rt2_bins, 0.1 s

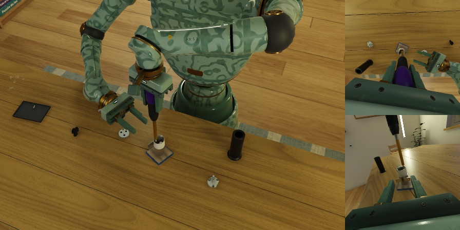R 444 -97 79, 34 93 -14, 94 -34 0, 44. L 481 -19 252, 0 0 -100, -28 -96 0, 35. Base. Camera 1075 285 989, -60 -25 -76, -37 93 -1

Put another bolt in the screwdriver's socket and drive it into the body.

0 128 128 128 128 128 128 154 129 128 125 128 128 128 254 128 128 128
